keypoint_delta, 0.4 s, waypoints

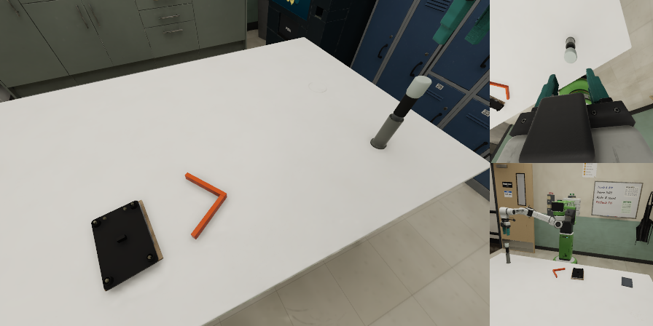R 428 184 468, 0 100 1, 100 0 0, 56. Base. Head -25 52. Camera 509, 0 79 62, 100 0 0

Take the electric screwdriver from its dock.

R503563493503500476496500522 B500500500 E500500
